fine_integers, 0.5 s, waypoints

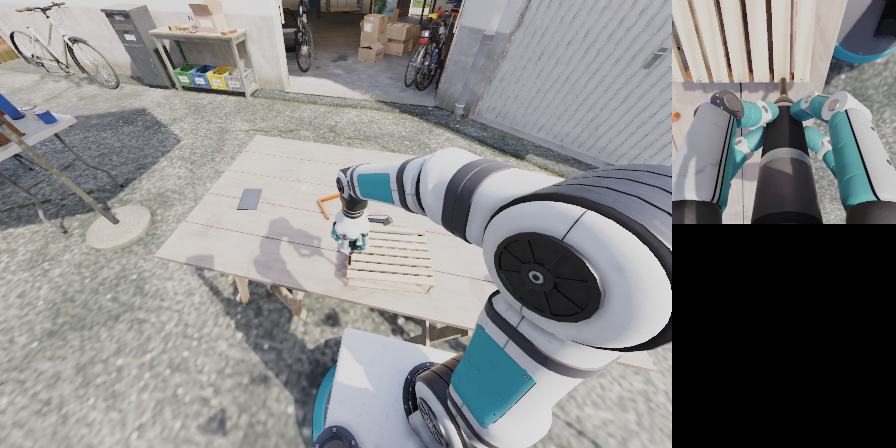R 416 247 983, 0 -2 -100, -68 73 -1, 29, tips 0 -22 145, 22 -7 145, 13 18 145, -13 18 144, -21 -6 145. Base. Head 13 51. Camera 15 205 1577, 61 14 -78, 22 -97 0
41605,24677,98267,11515,-29114,232,2851,0,-2219,14493,2175,-718,14483,1334,1843,14453,-1290,1760,14404,-2080,-644,14472,0,0,0,2244,8932

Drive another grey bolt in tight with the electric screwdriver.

41800,24931,98173,11493,-29096,250,1401,300,376,12799,-1469,976,11433,-669,-1657,11153,999,-1053,11604,912,257,12281,-2,0,-1,2235,8931
